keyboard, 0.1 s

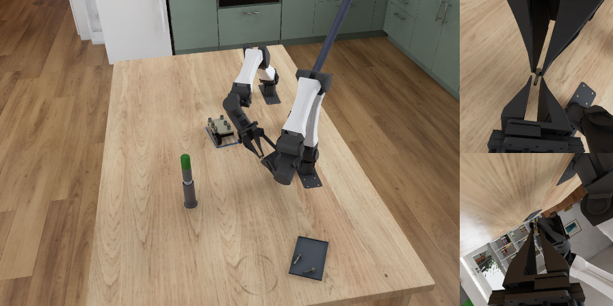R 75 969 1273, 47 43 -77, 88 -33 35, 13. L 90 983 1256, -34 77 54, 78 -8 61, 17. Camera 1064, -2 60 80, 100 4 0

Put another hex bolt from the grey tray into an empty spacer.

R> x3 L> d3 r2 s2 z2
